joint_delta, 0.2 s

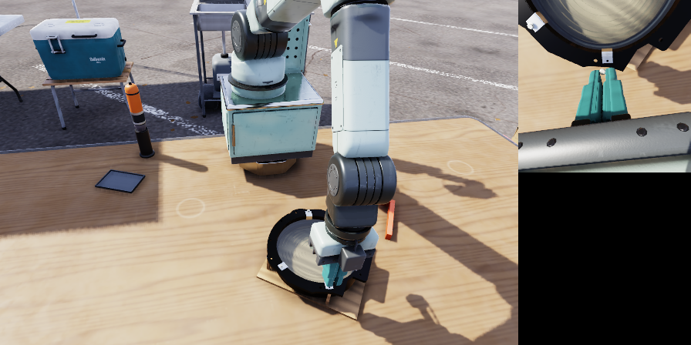R joints -12 52 -10 95 13 33 -7, 519 13 102, 1 0 -100, -2 100 0, 6. Camera 814 -186 591, -77 16 -62, 18 98 2

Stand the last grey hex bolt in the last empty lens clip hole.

R500525505477503502505494
